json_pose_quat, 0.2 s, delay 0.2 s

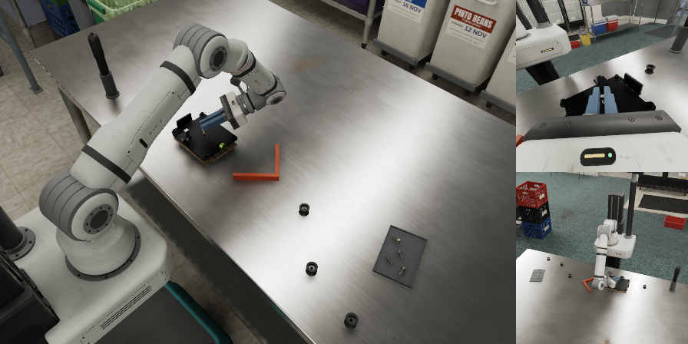R 506 174 74, -82 46 -36, 49 87 -1, 8. Base. Camera -43 -594 923, 47 46 -75, 70 -72 -1
{"arm": {"position": [0.506, 0.174, 0.074], "rotation": [0.550, -0.212, -0.795, -0.140], "gripper": 0.008}, "base": [0.000, 0.000, 0.000]}

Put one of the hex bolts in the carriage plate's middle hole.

{"arm": {"position": [0.506, 0.175, 0.066], "rotation": [0.547, -0.213, -0.797, -0.138], "gripper": 0.000}}
